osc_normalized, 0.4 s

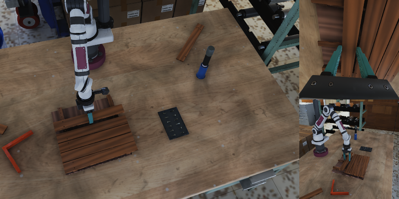R 370 -77 60, 0 0 -100, 100 3 0, 41. Camera 1003 -117 1210, -47 24 -85, 32 94 8

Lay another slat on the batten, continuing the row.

[0.044, -0.005, -0.056, 0.000, 0.000, 0.000, 0.15]
